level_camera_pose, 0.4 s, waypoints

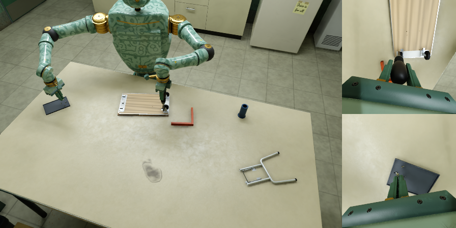R -681 1043 1020, 8 100 -1, -43 3 -90, 2. L -41 940 943, -1 100 0, 29 0 96, 34. Base. Camera 1854, 0 76 65, 100 -1 0
R330761505508600499457503410002 L490735486499600500529500596034 B500500500

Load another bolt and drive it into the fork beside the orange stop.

R353757505524597499464508407005 L490737486499600500529500596024
